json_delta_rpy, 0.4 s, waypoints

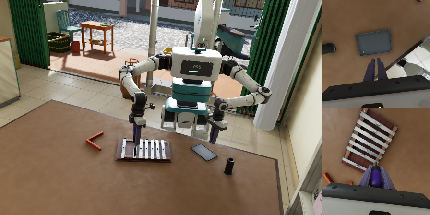R 569 -336 894, 1 -1 -100, 91 41 0, 30. L 412 129 824, 0 0 -100, -79 -61 0, 10. Base. Camera 1704 -251 1703, -89 3 -46, -2 100 9

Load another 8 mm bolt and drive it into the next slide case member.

{"right": {"position": {"x": -1.6, "y": -0.1, "z": -7.6}, "rotation": {"roll": 0.4, "pitch": 0.0, "yaw": 0.0}, "grip": 0.16}, "left": {"position": {"x": -0.5, "y": -0.2, "z": 0.2}}}
